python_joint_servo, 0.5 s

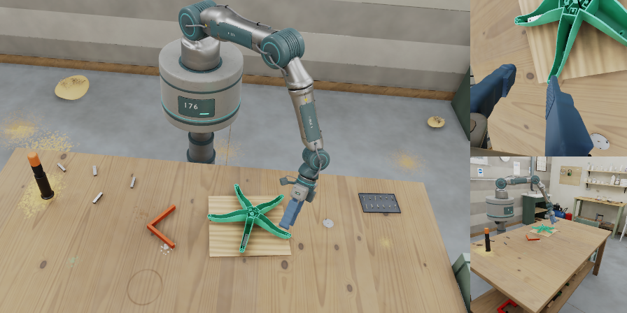R joints -46 74 78 -62 35 38, 576 384 84, 47 -25 -85, -75 39 -53, 56. Torso joints 368. Base. Camera 1497 188 1283, -71 -1 -70, -7 100 6
arm.servo_j([-0.804, 1.293, 1.354, -1.082, 0.611, 0.666])
arm.gripper.move(0.056)
torso.move(0.368)
base.move(0.000, 0.000, 0.000)

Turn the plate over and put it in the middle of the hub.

arm.servo_j([-0.829, 1.323, 1.260, -0.912, 0.639, 0.891])
